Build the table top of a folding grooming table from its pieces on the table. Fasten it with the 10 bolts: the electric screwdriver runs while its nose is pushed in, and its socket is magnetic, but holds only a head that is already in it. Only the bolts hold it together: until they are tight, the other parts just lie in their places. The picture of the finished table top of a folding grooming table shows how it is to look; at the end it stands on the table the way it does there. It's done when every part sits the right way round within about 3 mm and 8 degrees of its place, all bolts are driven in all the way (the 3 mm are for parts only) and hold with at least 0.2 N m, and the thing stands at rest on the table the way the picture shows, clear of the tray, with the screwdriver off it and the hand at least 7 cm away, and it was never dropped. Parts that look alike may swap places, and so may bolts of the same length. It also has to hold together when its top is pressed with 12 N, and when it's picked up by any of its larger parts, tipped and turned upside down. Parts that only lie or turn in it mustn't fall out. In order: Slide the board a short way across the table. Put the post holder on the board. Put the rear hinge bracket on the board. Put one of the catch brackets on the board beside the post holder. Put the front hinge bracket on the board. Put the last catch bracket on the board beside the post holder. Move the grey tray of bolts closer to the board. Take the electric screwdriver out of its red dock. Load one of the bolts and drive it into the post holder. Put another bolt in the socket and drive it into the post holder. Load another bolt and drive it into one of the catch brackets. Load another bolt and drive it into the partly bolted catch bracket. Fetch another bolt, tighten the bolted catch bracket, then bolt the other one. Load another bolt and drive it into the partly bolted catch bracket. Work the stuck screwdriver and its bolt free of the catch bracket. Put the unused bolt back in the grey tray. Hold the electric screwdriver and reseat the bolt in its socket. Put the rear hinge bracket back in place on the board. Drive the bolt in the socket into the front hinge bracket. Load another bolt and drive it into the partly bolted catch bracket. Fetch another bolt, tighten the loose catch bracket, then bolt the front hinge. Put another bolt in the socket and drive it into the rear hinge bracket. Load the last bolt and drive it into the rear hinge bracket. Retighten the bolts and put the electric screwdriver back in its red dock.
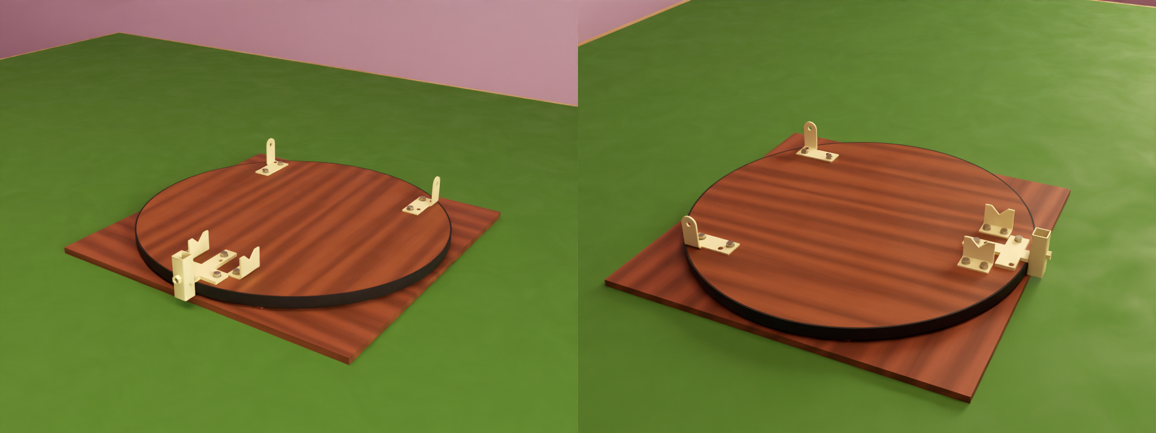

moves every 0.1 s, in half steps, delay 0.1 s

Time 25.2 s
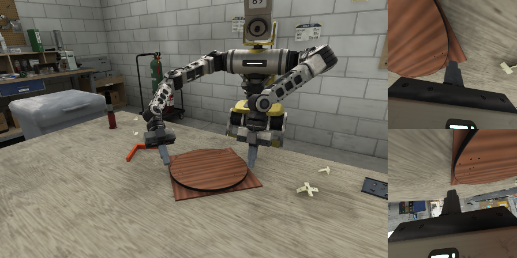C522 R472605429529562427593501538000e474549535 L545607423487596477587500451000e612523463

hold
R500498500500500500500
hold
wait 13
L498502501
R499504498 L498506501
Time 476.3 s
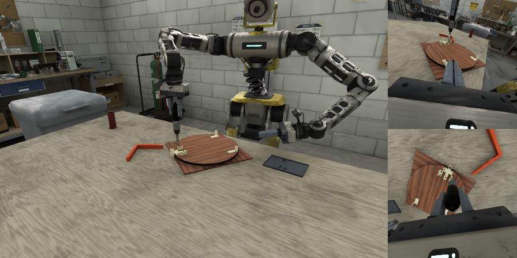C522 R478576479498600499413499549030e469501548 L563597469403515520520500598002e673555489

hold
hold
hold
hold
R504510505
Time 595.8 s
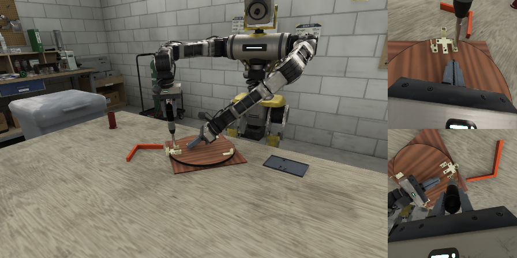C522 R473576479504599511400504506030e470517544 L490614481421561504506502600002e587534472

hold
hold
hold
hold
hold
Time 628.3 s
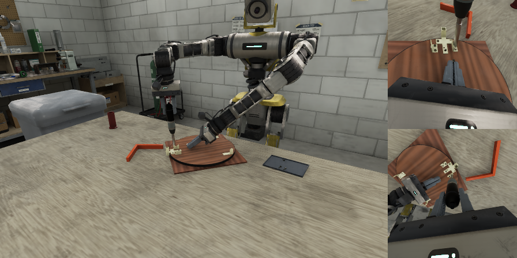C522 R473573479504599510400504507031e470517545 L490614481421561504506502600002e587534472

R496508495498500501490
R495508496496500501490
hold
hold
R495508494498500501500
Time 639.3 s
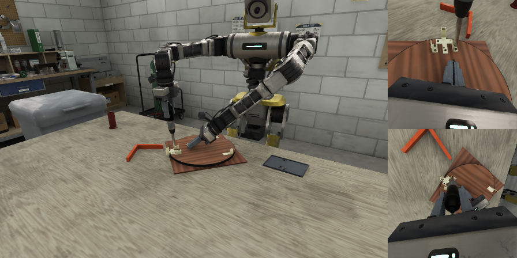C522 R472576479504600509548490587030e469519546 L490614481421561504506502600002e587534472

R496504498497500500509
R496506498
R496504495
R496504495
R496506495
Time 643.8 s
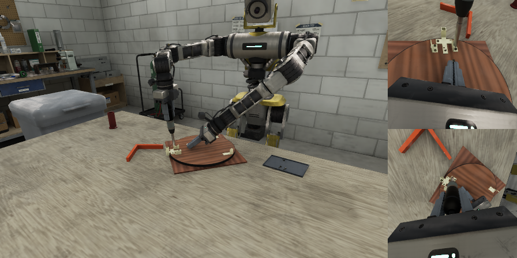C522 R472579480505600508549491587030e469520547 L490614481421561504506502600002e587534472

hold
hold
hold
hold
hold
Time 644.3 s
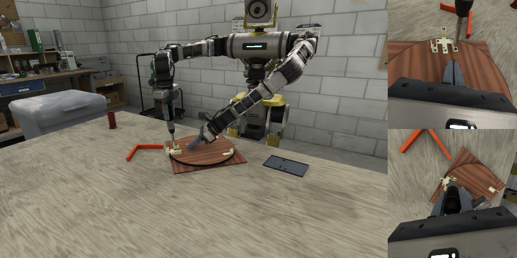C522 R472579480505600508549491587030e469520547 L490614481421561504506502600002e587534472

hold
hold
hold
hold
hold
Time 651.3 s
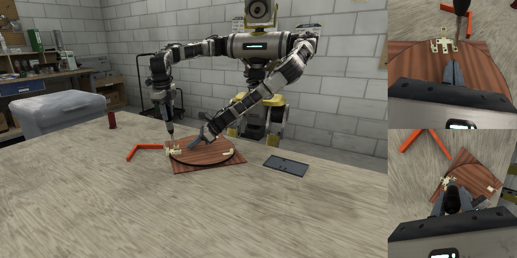C522 R470578479508599511548486587030e471520543 L490614481421561504506502600002e587534472

R486508491
R485508489
R483508487498502501500
R482506486
R482508486497500502500
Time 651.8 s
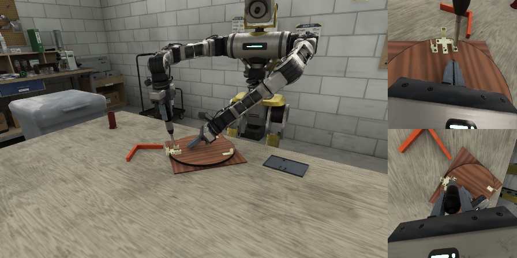C522 R470578478509599512548485586030e472520543 L490614481421561504506502600002e587534472

R482508486497500502500
R482508486
R479508485497502502500
hold
hold
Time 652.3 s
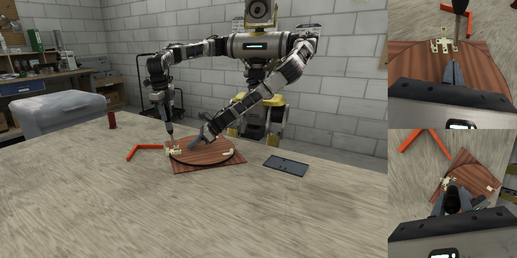C522 R470578478510599513548484586030e473520541 L490614481421561503506502600002e587534472

R483508487
hold
hold
hold
hold
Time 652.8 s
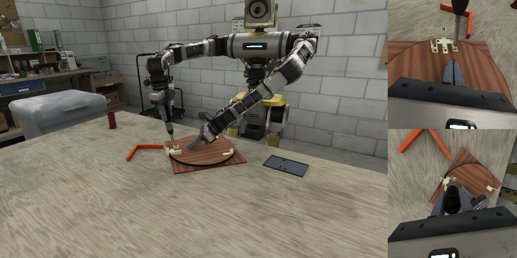C522 R470578478510599513548484586030e473520541 L490614481421561503506502600002e587534472

hold
hold
hold
hold
hold
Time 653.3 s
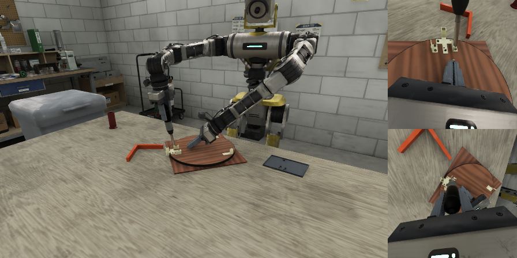C522 R470578478510599513548483586030e473520541 L490614481421561503506502600002e587534472

hold
hold
hold
R483510487495500504490
R483510487495500504490
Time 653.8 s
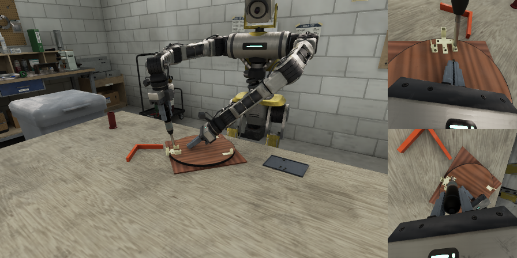C522 R470578478510599513548483586030e473520541 L490614481421561503506502600002e587534472

R483510487495502504490
R485508489495502504490
R483508487495502504490
R483510487495500504490
R485510489495500504490
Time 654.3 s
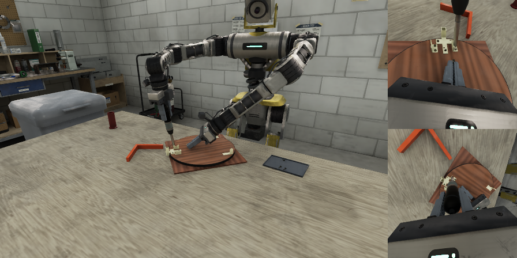C522 R470578478511599513548483586030e473520540 L490614481421561503506502600002e587534472

hold
L509546509
hold
hold
R483510487
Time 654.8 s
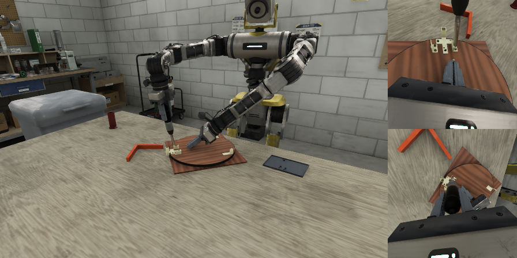C522 R470578478510599513548483586030e473520541 L490614481421561503506502600002e587535472

R483512487
R485510489
hold
hold
hold
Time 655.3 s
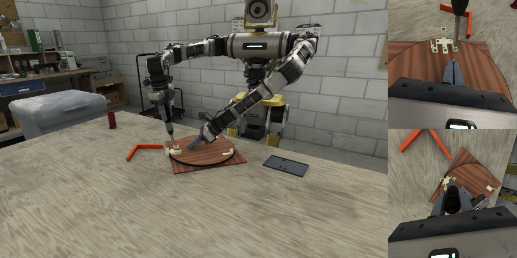C522 R469578478511599513547483586030e473520541 L490614481421561503506502600002e587535472

hold
hold
hold
hold
hold
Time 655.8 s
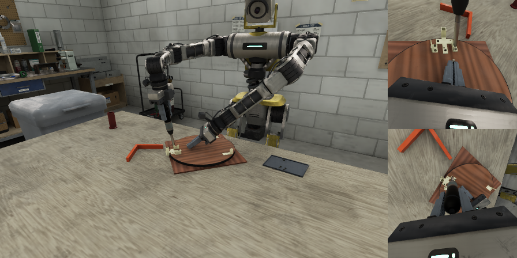C522 R469578478511598513547483586030e473520540 L490614481421561503506502600002e587535472

hold
hold
hold
hold
hold
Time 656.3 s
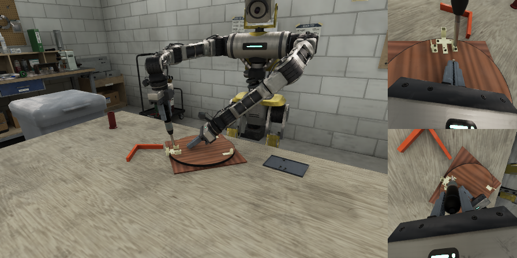C522 R470578478510599513548483586030e473520541 L490614481421561503506502600002e587535472

R483512487496502505500
hold
hold
hold
R483512487496502505490
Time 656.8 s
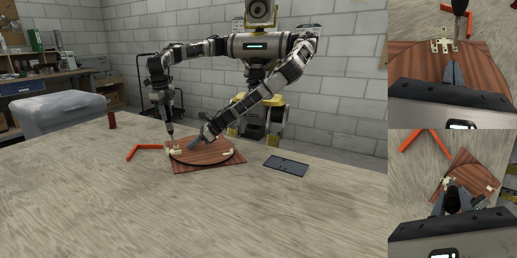C522 R470578478511599513548483586029e473520541 L490614481421561503506502600002e587535472

R485510489495502506490
R482510489495502504490
R483512487498500504490
R485510486496500505500
hold
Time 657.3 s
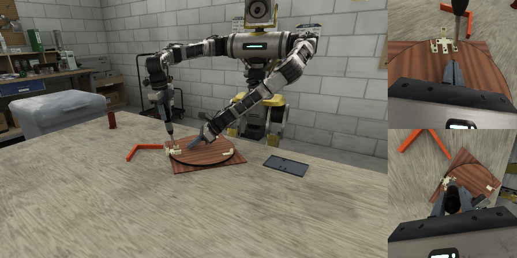C522 R469578478511599513548483586030e473520540 L489614481421561503506502600002e587535472

R485512489
hold
hold
hold
hold
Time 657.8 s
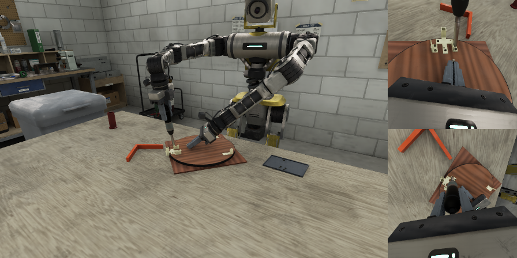C522 R469577478511599513547483586030e473520540 L489614481421561503506502600002e587535472

hold
hold
hold
hold
hold
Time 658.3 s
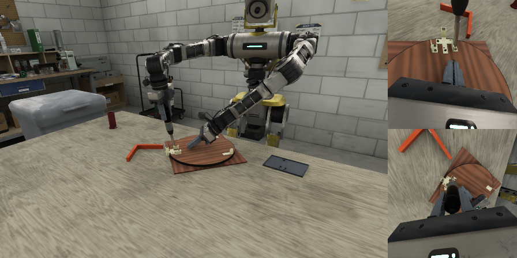C522 R469578478510599513548483586030e473520541 L489614481421561503506502600002e587535472

hold
hold
hold
hold
hold
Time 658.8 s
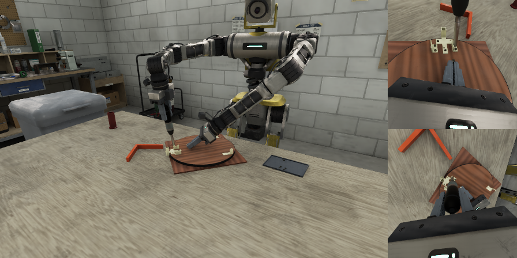C522 R469577478510599513547484587030e473520541 L489614481421561503506502600002e587535472

R486512488496500505490
R483512487496502505490
R481512487497502502490
R481512484498502504490
R481514484498500504500
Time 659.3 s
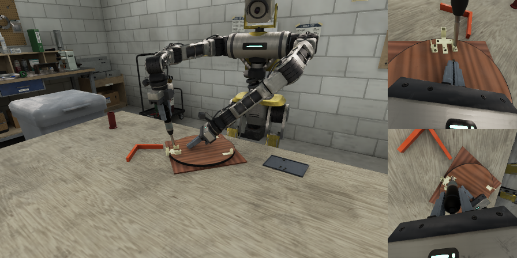C522 R469578477512598513548483586030e474520540 L489614481421561503506502600002e587535472

R478514484500502503500
R478512484
R480512483498502504500
R481512484496500505500
R483514483496500505500
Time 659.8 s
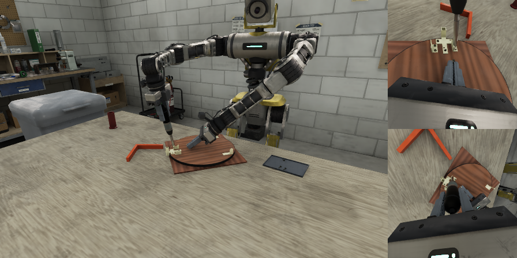C522 R468578477514598516548479585030e476520537 L490614481421561503506502600002e588535472

R484512485496500505500
R482510486
R482510486
R482510486495502504500
R482512486
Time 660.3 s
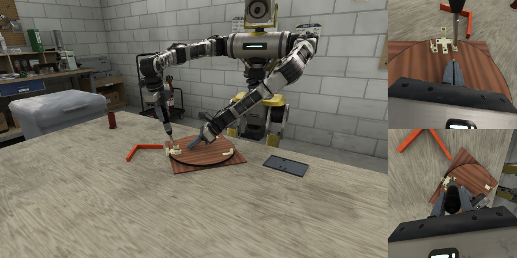C522 R467578476515597518547477586030e479520534 L490614481421561503506502600002e587535472

R485512486495502506490
R485512486493502508490 L508544507
R483512487493500508490
R483512487495500506490
R483512487493502508490
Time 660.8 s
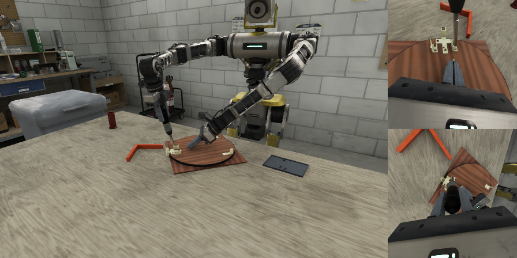C522 R467578476516597518547476585030e480520533 L490614481421561504506502600002e587534472

hold
hold
hold
R482512489494500505500
R483514487
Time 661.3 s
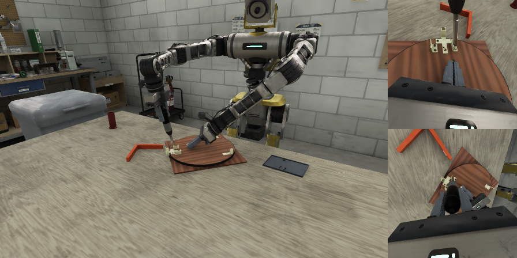C522 R467578476516597518547477585029e480520533 L490614481421561504506502600002e587534472

hold
R495506496502500499500
hold
R496508498500500500500
R493508498500500497471
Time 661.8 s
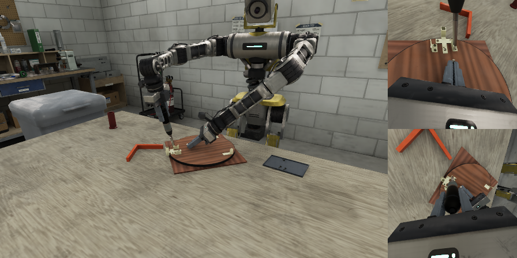C522 R467578475515597518547476585029e480520533 L490614482421561504506501600002e587534472

hold
R493506498
hold
hold
L508544507
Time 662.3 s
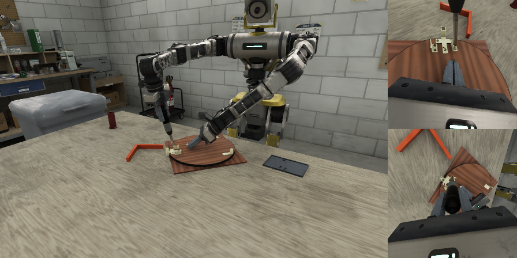C522 R467578475516597518546477586030e479520534 L490614482421561504506502600002e587534472

hold
hold
hold
hold
R493508498501500502500
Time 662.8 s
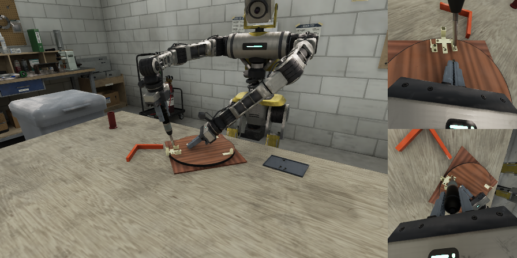C522 R467577475517597518546476585029e480520533 L490614482421561504506502600002e587534472

hold
hold
hold
L508542507
hold
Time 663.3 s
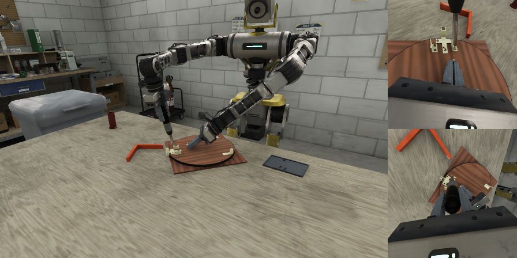C522 R468577475516597518546476585030e480520533 L490614482421561504506502600002e587534472

hold
hold
hold
hold
hold
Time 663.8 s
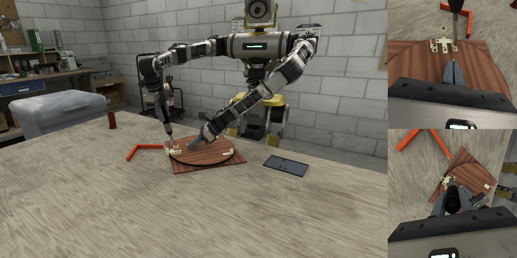C522 R468577475516597518546476585029e480520533 L490614482421561504506501600002e587534472

hold
hold
hold
hold
hold
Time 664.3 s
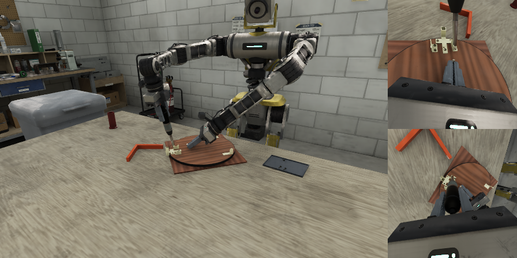C522 R468577475516597518546476585030e480520533 L490614482421561504506502600002e587534472

R492508499
hold
hold
hold
hold
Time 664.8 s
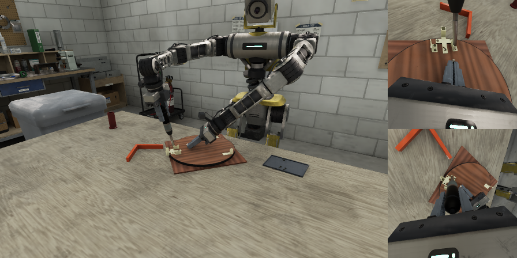C522 R467577475517597518546476585030e480520533 L490614482421561504506501600002e587534472

hold
hold
hold
hold
hold
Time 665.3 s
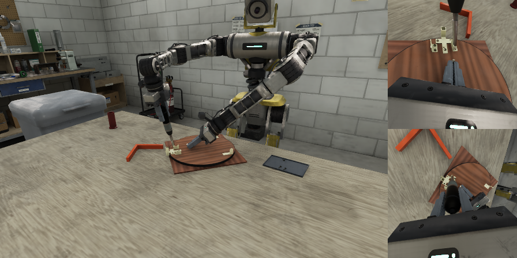C522 R468577475516597518546477585030e480520533 L490614482421561504506502600002e587534472

hold
hold
hold
hold
hold
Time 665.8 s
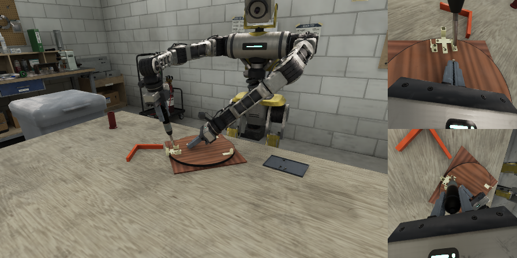C522 R468577475517597518546476585030e480520533 L490614482421561504506501600002e587534472

hold
hold
hold
hold
hold
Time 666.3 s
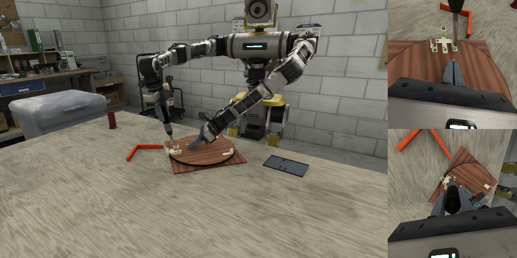C522 R468577475516597518546476585029e480520533 L490614482421561504506502600002e587534472

R492506499
R493504498
R490500497
R490498497
R492496496
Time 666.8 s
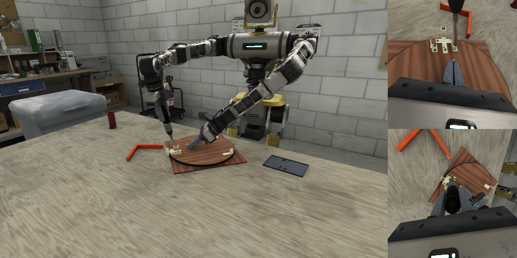C522 R467577475517597518546476585030e480520533 L490614482421562504506502600002e587534472

R489494495
R489490495
R490490497
hold
hold
